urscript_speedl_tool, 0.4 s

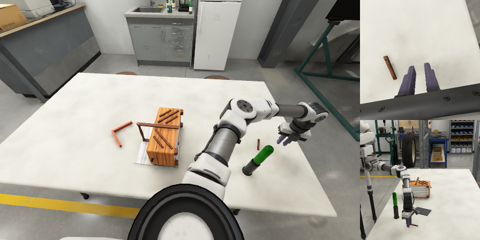R 535 617 380, 0 100 0, 92 0 -39, 19. Base. Head 5 49. Camera 685, 0 76 65, 100 0 0

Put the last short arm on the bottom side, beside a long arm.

speedl(in_tool([-0.001, 0.000, 0.013, 0.00, 0.00, -0.02]), a=5)
rq_move(210)
set_base([0.000, 0.000, 0.000])
set_head([0.00, 0.00])
